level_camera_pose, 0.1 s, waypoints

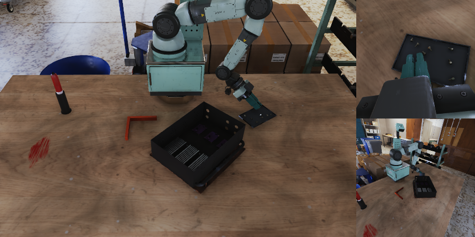R 368 860 1030, 69 60 -41, -51 0 -86, 6. Camera 897, 0 67 74, 100 0 0
R592715508569560459449500414006

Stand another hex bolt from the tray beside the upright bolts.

R593714508566563459447500415004
